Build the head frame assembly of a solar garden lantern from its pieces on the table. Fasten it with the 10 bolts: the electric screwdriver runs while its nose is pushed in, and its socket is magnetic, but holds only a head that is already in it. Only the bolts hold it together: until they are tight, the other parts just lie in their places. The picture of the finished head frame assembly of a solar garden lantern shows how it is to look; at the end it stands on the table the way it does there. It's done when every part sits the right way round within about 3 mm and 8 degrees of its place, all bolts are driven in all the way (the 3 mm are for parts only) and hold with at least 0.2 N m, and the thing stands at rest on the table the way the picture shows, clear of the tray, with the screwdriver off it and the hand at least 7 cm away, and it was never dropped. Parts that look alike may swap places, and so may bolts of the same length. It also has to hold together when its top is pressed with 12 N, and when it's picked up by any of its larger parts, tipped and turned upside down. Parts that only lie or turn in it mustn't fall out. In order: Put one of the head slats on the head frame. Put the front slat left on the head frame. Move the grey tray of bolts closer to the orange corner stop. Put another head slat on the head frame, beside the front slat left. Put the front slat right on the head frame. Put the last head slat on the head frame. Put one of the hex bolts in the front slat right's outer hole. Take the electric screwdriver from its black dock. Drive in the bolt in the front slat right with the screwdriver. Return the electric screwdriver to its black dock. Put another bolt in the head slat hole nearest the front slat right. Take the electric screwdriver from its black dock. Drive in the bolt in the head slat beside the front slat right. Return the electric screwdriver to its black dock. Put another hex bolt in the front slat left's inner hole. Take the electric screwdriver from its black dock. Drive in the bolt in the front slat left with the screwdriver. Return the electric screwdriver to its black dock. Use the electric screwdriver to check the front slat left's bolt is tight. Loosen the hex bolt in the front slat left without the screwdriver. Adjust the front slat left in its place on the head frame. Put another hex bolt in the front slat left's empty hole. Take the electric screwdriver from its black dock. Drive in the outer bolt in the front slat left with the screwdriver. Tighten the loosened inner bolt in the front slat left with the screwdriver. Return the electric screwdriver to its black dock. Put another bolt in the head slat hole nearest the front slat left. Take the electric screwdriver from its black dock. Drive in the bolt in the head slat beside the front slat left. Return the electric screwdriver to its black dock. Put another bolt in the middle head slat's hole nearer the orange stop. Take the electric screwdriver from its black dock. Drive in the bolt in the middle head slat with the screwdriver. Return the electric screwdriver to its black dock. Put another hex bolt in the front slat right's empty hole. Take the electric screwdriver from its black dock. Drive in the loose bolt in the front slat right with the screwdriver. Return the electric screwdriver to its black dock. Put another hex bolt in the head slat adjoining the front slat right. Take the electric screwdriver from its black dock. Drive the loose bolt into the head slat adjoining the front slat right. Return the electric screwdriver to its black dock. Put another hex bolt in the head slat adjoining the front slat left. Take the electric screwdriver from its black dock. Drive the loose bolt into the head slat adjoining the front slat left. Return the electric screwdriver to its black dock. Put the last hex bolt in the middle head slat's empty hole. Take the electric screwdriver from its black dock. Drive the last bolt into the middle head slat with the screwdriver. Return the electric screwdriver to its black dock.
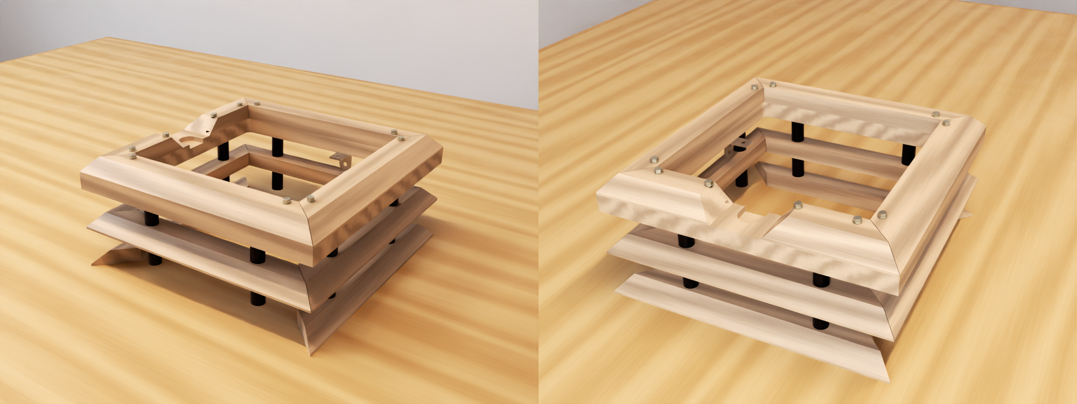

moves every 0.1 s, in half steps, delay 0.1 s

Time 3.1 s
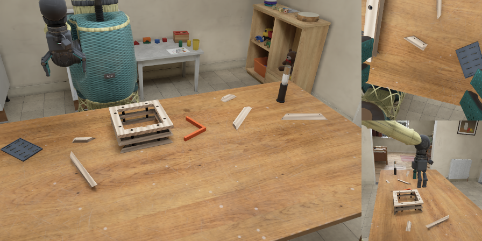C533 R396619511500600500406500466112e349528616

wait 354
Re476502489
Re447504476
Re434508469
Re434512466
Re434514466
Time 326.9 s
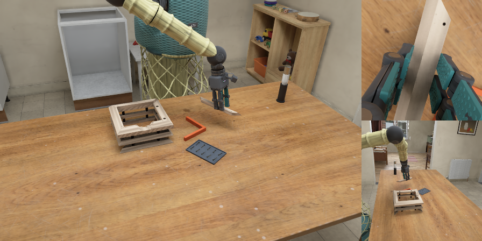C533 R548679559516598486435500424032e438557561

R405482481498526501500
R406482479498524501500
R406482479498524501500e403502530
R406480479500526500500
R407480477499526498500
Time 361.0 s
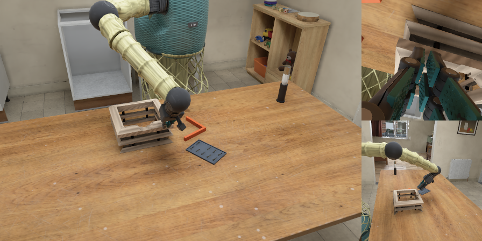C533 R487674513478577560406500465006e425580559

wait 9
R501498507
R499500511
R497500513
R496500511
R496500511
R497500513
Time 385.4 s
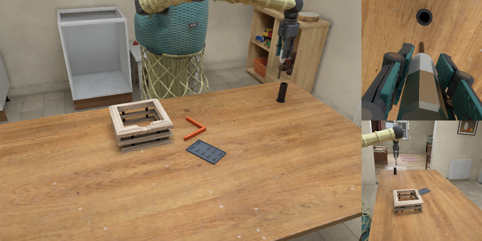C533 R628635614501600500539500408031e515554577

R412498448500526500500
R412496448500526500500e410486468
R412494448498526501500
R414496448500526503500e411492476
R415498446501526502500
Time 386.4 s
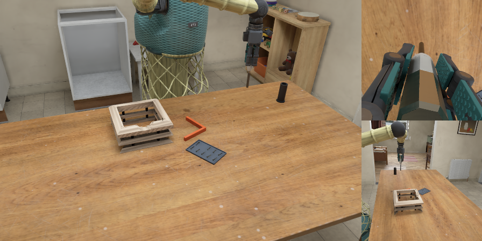C533 R581635585501600500491500400031e466549563

R415500446501526502500
R414498448500526500500e409504502
R416496450500526500500
R416494450500524500500e411506508
R414492448500524503500
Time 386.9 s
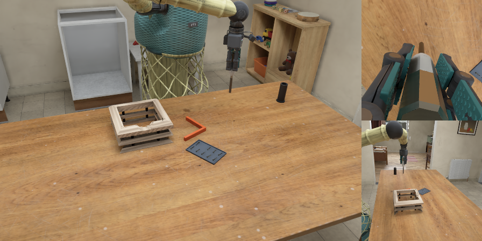C533 R558635571501600500467500405031e441549563

R414496448500526503500e415510512
R416498450500526500500
R417498449500526500500
R417494449500526500500e421512520
R417494449500526500500
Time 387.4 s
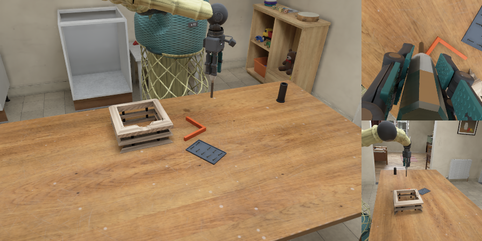C533 R535635557501600500446501416031e417552567

R414496448498526501500e425518525
R415494446500526503500
R418492446501526502500
R419494447500526500500e435518527
R417496449498526501500
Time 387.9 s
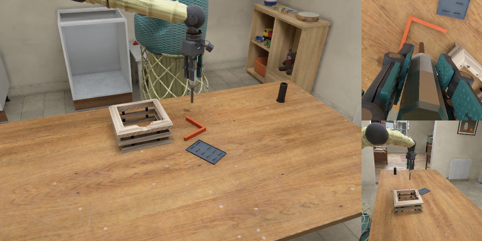C533 R512634543501600500427501431031e397556574

R414498448498524501500e440522528
R423496452500522500500
R432498460500520500500
R444498466498518501500
R453504474498516501500e473518514
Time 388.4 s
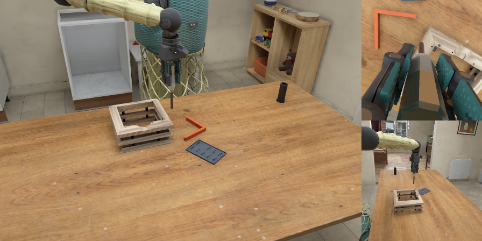C533 R489634529502600500413501450031e380562582

R468514482498512501500
R481526489500506500500
R493524495
R498516501
hold
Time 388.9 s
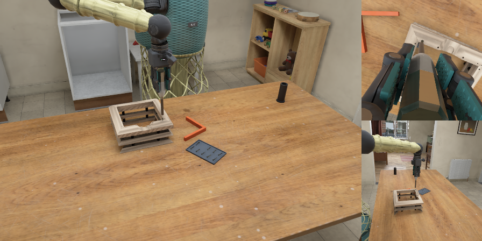C533 R483639525502600500410501456031e378565583

R501498502
hold
R501498502
hold
hold
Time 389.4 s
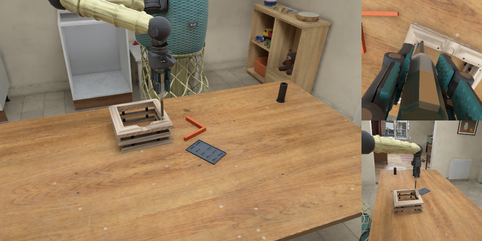C533 R482640525501600500410501456031e378565583

hold
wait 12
R503498500
R502502499
R502506499
R502508499
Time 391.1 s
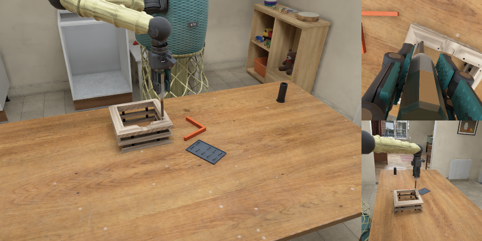C533 R483641525501600500410501456031e378565583

R502506499
R503502500
R503500500
R501502502
R501502502
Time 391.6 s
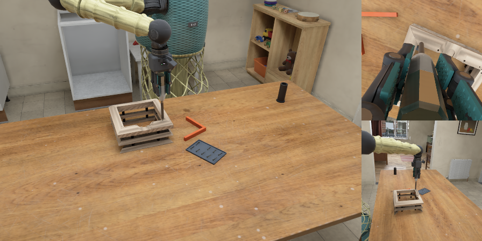C533 R483643524501600500410501456031e378566582

R501502502
R501504502
R501506502
R501508502
R501508502
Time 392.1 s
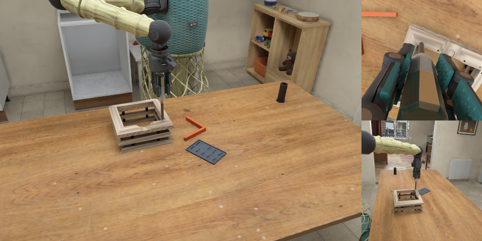C533 R483643524501600499410501456031e379566582

R501508502
hold
hold
R501506502
hold
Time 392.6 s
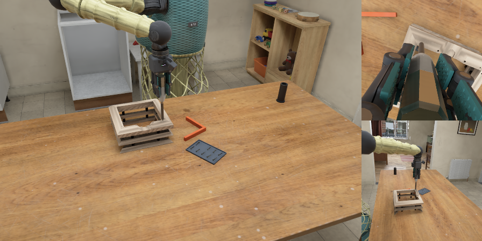C533 R483644524501600499410501456031e379566582

R501506502
hold
hold
R501506502
hold
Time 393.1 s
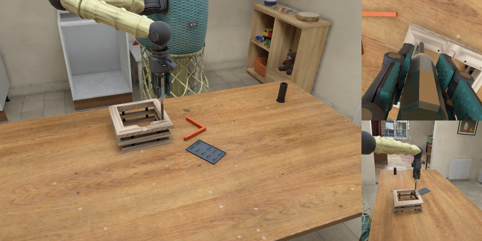C533 R483644524501600500410501456031e379566582

hold
hold
R500506500
hold
hold
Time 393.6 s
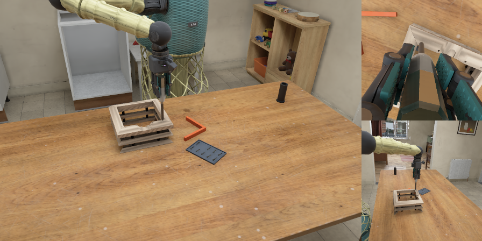C533 R483644524501600500410501456031e379566582

R501506502
hold
R501506502
hold
R501508502
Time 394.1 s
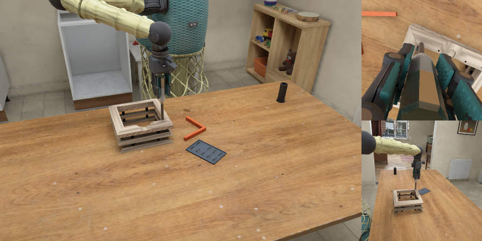C533 R483644524501600500410501456031e379566582

hold
hold
hold
hold
hold
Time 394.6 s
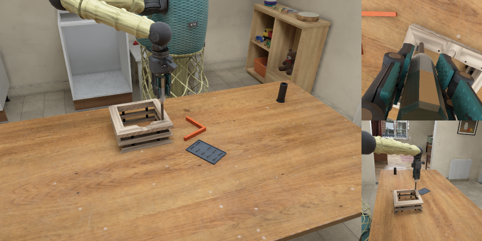C533 R483645524501600499410501456031e379566582

R500506500
hold
hold
hold
hold
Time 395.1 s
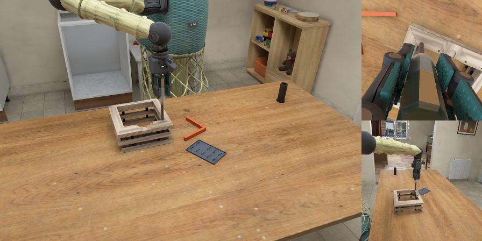C533 R483645524501600500410501456031e379566582

hold
hold
R501508502
hold
hold
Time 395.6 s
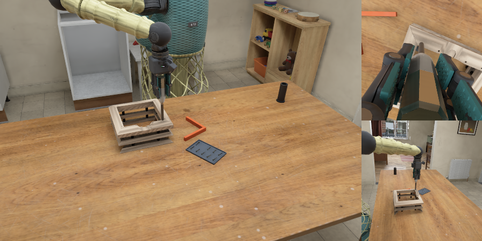C533 R483645524501600500410501456031e379566582

hold
hold
hold
R500508500
hold
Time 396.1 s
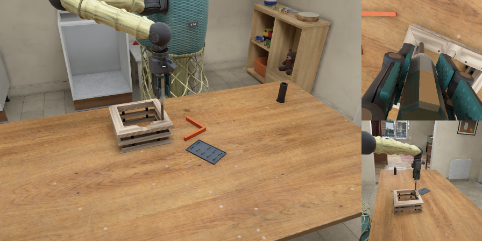C533 R483645524501600500410501456031e379566582

hold
hold
hold
hold
hold
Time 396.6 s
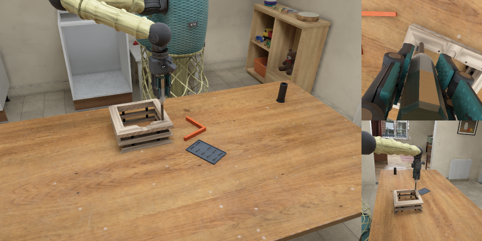C533 R483645524501600500410501456031e379566582

R498508501
hold
hold
R501506502
R501508502
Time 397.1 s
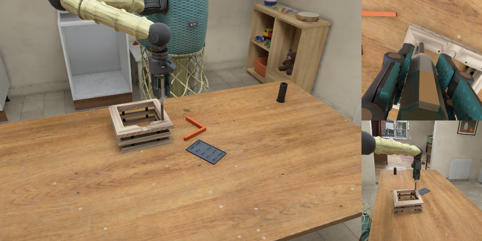C533 R483645524502600500410501456031e378566582

hold
hold
hold
hold
hold
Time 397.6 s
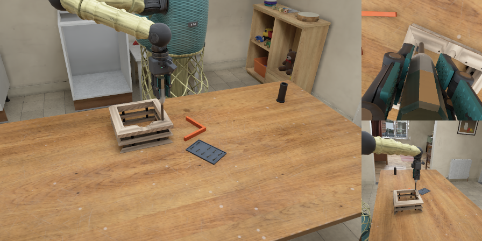C533 R483646524501600499410501456031e379566582

hold
hold
hold
R501508502
hold
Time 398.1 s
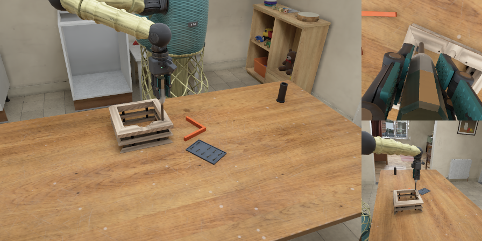C533 R483646524501600499410501456031e379566582

hold
hold
hold
R501508502
hold
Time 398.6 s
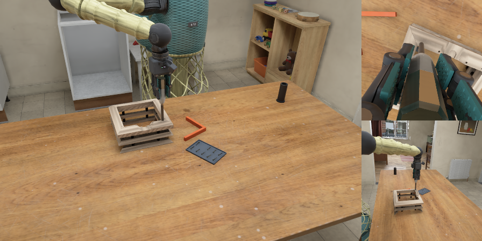C533 R483646524501600499410501456031e379566582

hold
hold
hold
hold
hold
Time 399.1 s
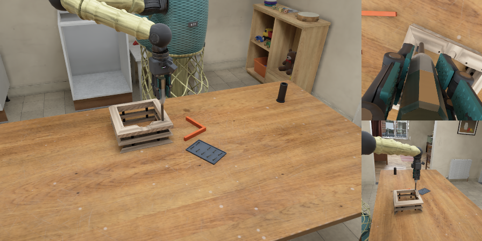C533 R483646524501600499410501456031e379566582

hold
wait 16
R500504500
R500502503
R500498503
R501494502
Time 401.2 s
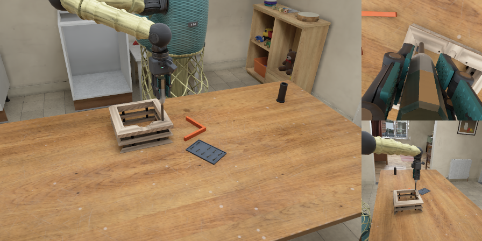C533 R483646524501600499410501456031e379566582

R500486500
R500476500e498500501
R504462505
R510458510498498501500
R524466514498494501500
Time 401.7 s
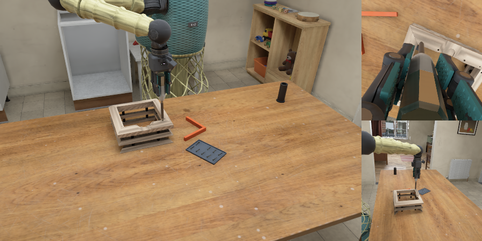C533 R483641525502600500410501456031e378566583

R535482521501490502500
R548494528501486502500
R560498536500482500500e533492481
R573500546500478500500
R580500551500476500500
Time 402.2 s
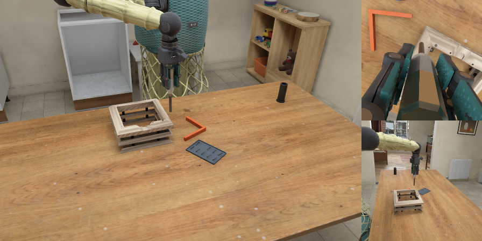C533 R493637530501600499415500447031e384562579

R587498553499474498500e557482472
R587500553499474498500
R587500553500474500500
R587496553500474500500e570484472
R588494555500474500500
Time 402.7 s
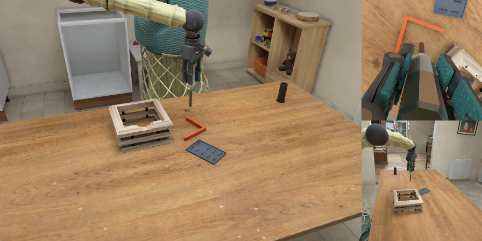C533 R515638544501600499430500429031e401556572

R585494554502474499500
R584494556502474499500e576486480
R587494556500476500500
R587498553500474500500e583490482
R586496552500474500500
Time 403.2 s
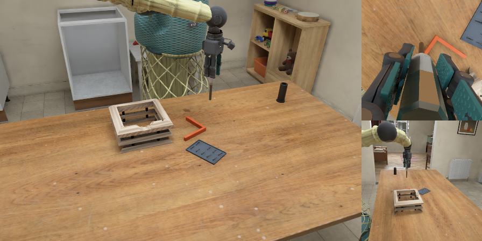C533 R538637559500600499449500414031e422552566

R584496553499474498500e584494486
R584496553499474498500
R584498553502474499500e586498492
R585500554502476499500
R584500556500476500500e590500499
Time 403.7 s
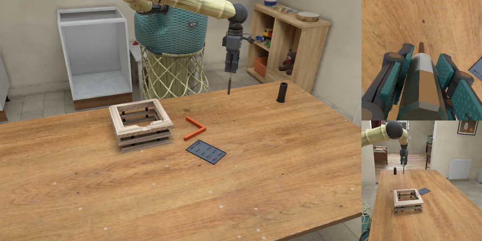C533 R561637572500600499471500404031e445549562

R584496553499474498500
R585498554499474498500e591504504
R587498553500474500500
R587500553500474500500e594506511
R587498553500474500500
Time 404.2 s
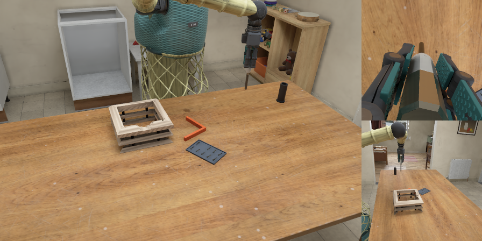C533 R584637587500600499495499400031e470549563

R584498556499474498500e589508518
R584498556499474498500
R585500554500474500500e589514524
R587498553502474499500
R586498552500476497500e585516529
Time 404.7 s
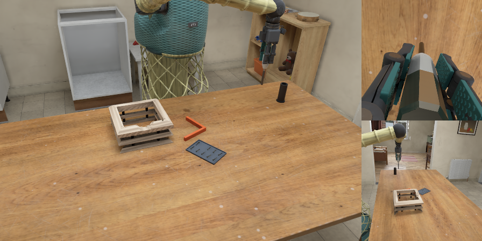C533 R607637601500600499519499402031e496552569

R586494552499476498500
R580496551499476498500e581514537
R576498549499476498500
R565500542499478498500e563516534
R556496537499482498500
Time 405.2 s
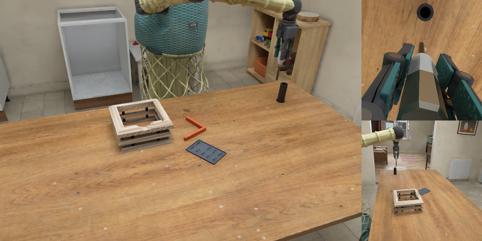C533 R630637615500600499541500409031e518555578

R546502532500486500500
R537510527500488500500
R523528515e523524507
R507544505
R500560500
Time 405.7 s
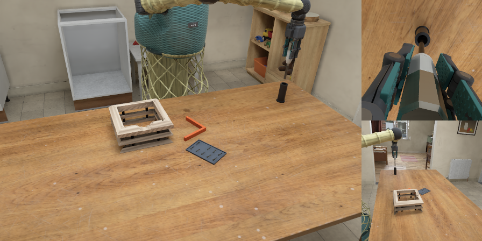C533 R641640623499600499552500415031e530559585

R498570501e506540495
R502568499
R502564496
R500556497e506534498
R500552500
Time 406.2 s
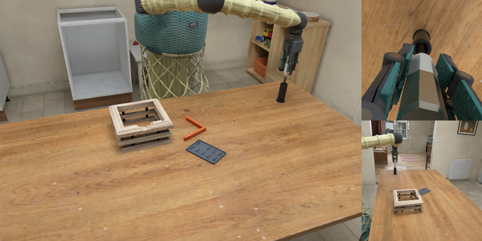C533 R642658622500600499552500415031e533569584

R498542501
R500532500
R500524503
R500516503
R501508502
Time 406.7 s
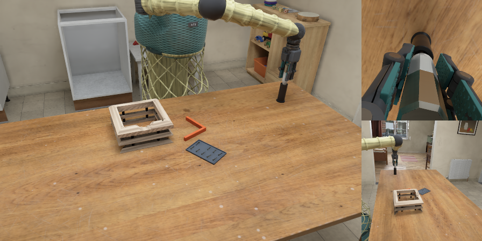C533 R642670622500600499552499414031e534575584

R500502500
hold
hold
hold
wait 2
R500500500500498500519
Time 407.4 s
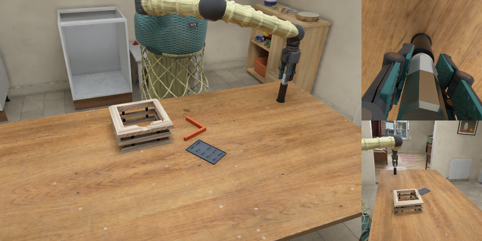C533 R642671622500600499552500415031e534575584

hold
hold
hold
hold
hold
hold
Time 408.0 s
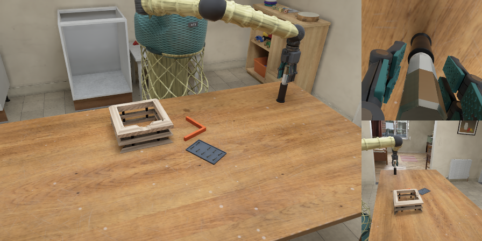C533 R642671622500600499553500415051e534576584

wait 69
R500496500
R500488500e496500498
R500474503
R498456504
R500436503e490464498
R500422500
